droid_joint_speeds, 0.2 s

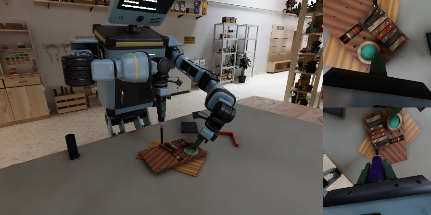R joints 106 20 -92 114 -95 89 14, 376 -32 194, 0 0 -100, 98 -18 0, 34. L joints 82 14 -76 56 94 -91 -111, 490 75 44, -46 -27 -85, -50 86 0, 0. Torso joints 457. Base. Camera 1022 -445 472, -80 51 -31, 55 83 -3

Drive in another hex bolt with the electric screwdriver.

[0.00, -0.01, 0.00, 0.00, 0.00, 0.00, 0.01, 0.82, 0.00, 0.00, 0.00, 0.00, 0.00, 0.00, 0.00, 1.00, 0.000, 0.000, 0.000, 0.00]
